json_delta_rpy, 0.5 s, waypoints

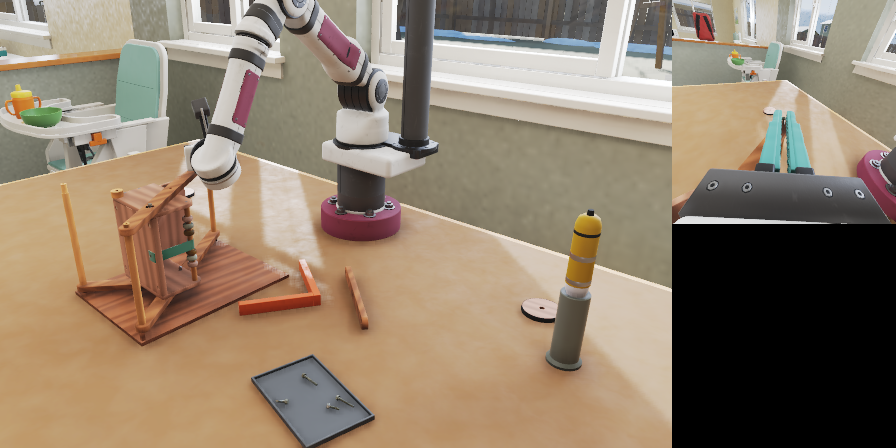R 279 -139 962, -49 -85 -16, -87 50 3, 6. Camera 865 758 1261, -66 -64 -40, -69 72 0

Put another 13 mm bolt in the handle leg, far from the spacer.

{"arm": {"position": {"x": -0.1, "y": 0.0, "z": -3.8}, "grip": 0.26}}
